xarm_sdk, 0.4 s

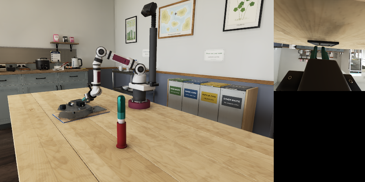R 302 -353 28, 6 -90 -43, 100 7 0, 14. Camera 809 1027 377, -60 -78 -19, -80 61 1
arm.set_servo_cartesian([301.7, -352.8, 28.3, 179.9, 64.4, 93.9])
arm.set_gripper_position(150)

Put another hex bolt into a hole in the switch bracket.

arm.set_servo_cartesian([301.4, -352.8, 23.9, 180.0, 64.3, 94.1])
